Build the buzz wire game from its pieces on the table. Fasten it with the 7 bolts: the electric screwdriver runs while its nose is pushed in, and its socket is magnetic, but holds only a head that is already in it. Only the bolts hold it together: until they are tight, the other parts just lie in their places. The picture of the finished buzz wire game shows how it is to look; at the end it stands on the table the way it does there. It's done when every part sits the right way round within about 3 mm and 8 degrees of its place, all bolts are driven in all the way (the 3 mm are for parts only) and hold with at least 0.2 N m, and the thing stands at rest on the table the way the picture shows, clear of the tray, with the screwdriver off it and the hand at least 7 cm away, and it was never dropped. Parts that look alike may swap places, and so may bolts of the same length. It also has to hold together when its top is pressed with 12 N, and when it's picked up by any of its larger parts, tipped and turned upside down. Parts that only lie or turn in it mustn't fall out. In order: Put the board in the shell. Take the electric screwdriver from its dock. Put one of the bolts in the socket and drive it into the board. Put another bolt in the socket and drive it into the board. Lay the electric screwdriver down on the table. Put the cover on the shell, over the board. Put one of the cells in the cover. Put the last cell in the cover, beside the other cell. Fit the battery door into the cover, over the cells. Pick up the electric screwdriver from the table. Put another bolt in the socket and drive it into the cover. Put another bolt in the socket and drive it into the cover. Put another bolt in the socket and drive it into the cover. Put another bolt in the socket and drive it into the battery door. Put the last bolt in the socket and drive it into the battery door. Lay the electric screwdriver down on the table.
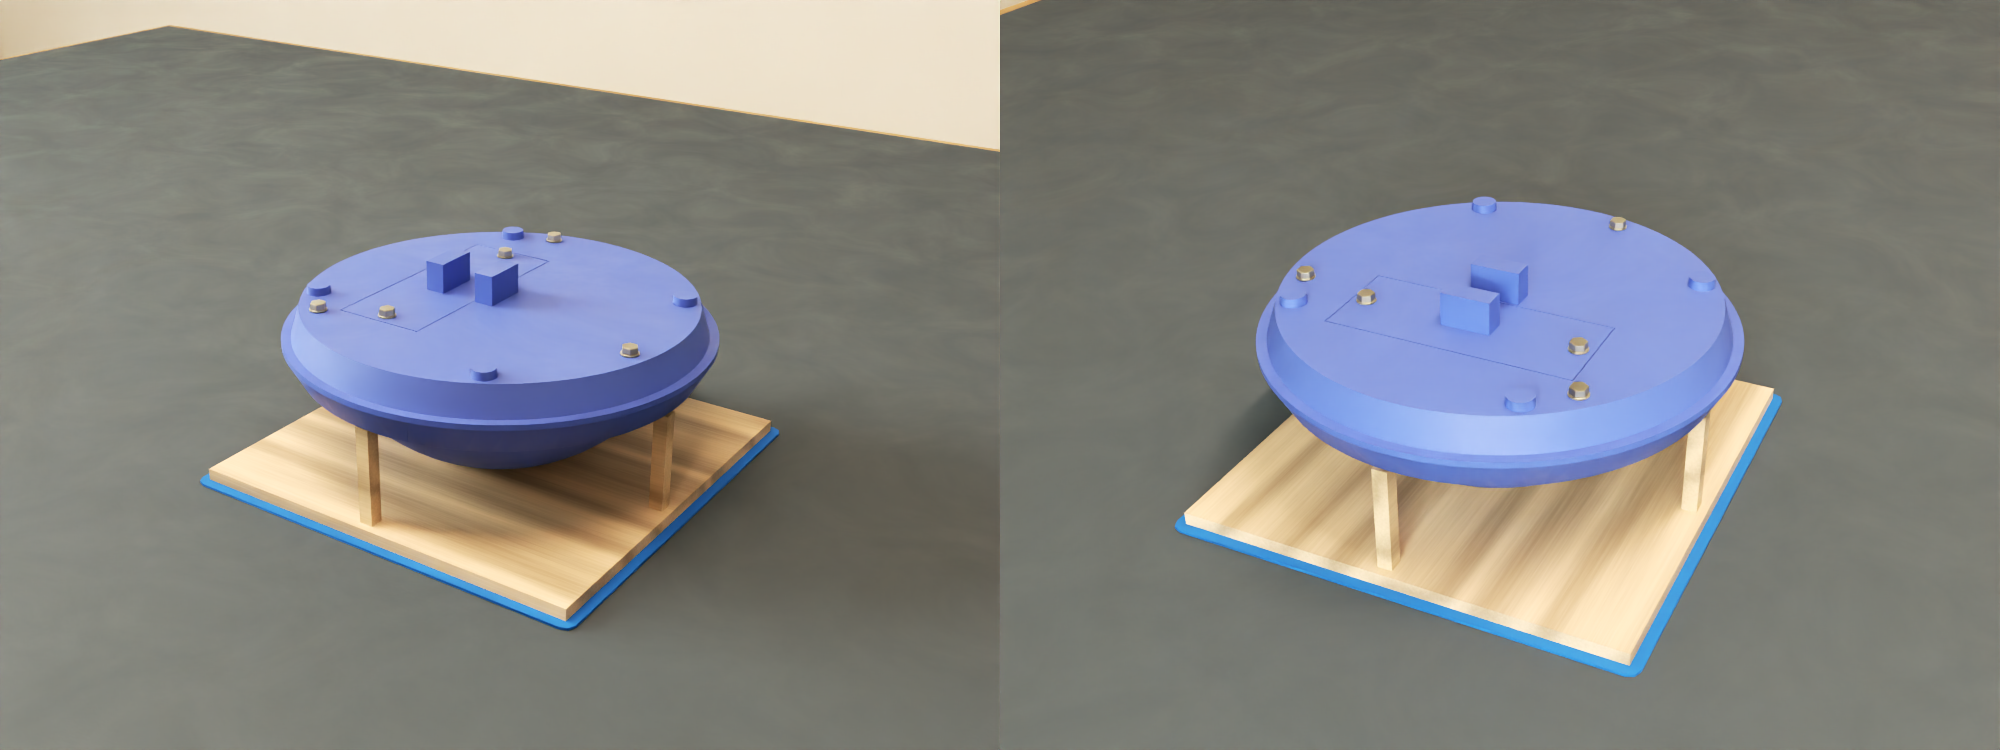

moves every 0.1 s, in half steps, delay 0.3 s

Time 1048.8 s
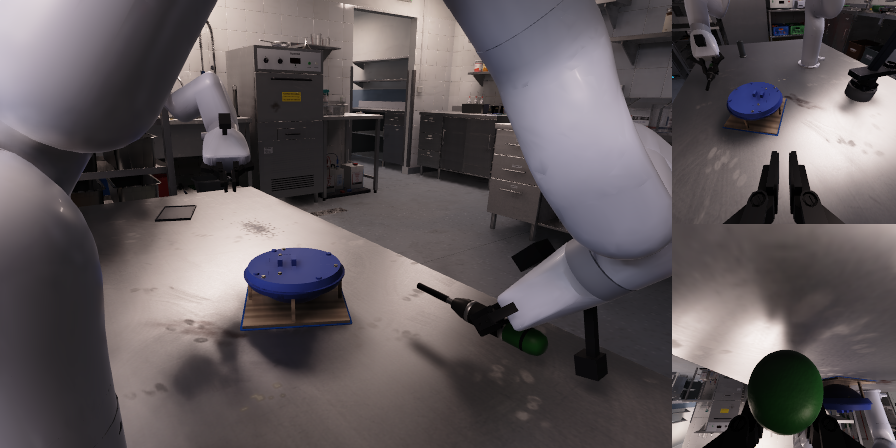C518 R556577376461572557418500443033e498466326 L445546460526547416404500471010e373449451

hold
hold
hold
hold
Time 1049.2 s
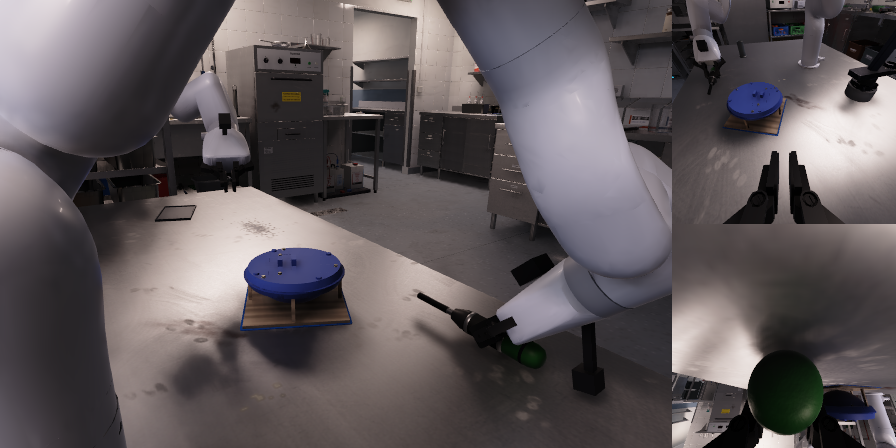C518 R557580376461572557418501443033e499468327 L445546460526547416404500470010e373449451

R502500501
R502502501
R500504500
hold
R500504500
R500504500
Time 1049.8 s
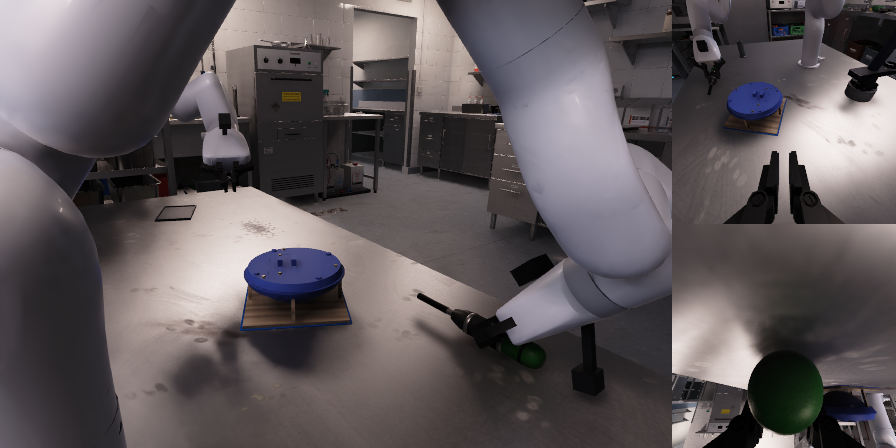C518 R556581376461572557418501443033e500468327 L445546460526547416404500470010e373449451

R500504500
hold
R500498500
hold
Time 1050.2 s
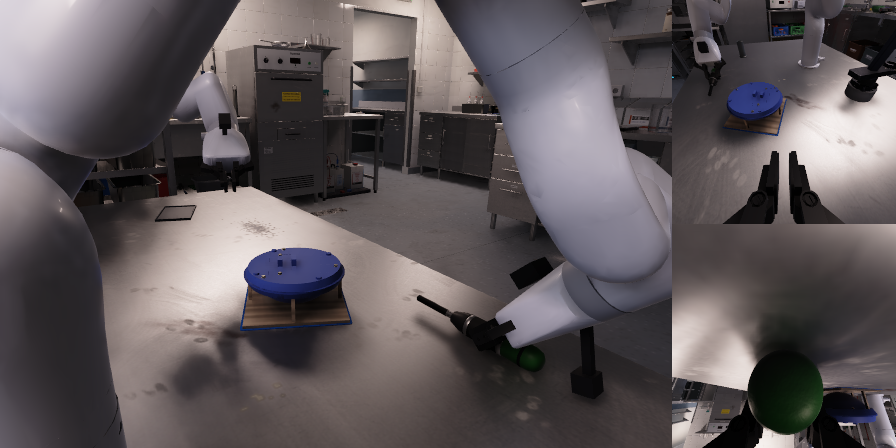C518 R557582376461572557418501443033e500469327 L445546459526547416404500471010e373449451

hold
hold
hold
hold
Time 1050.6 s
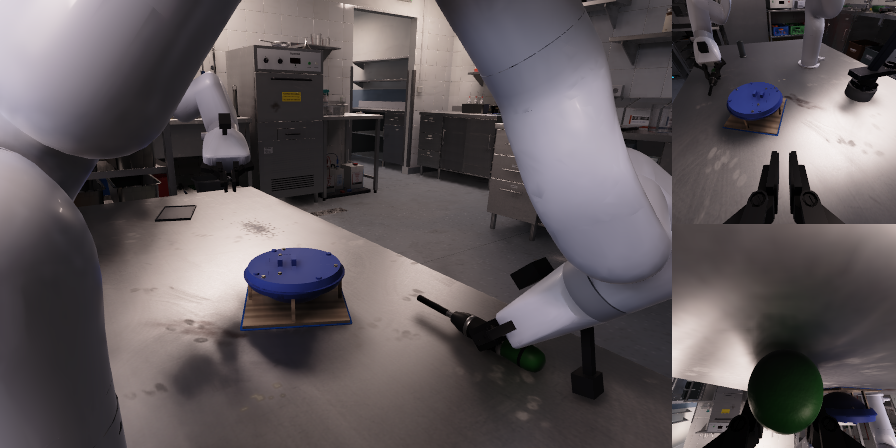C518 R557582376461572557418501443033e500469327 L445546460526547416404500470010e373449451

hold
hold
R500500500500500500519
hold
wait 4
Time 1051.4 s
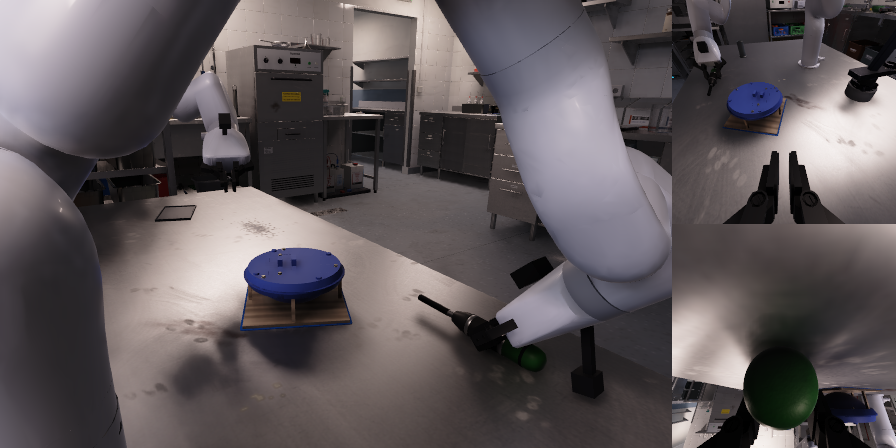C518 R557582376461572557418501443045e500469327 L445546460526547416404500471010e373449451

R497498500
R497486500
R500470500
R503452500
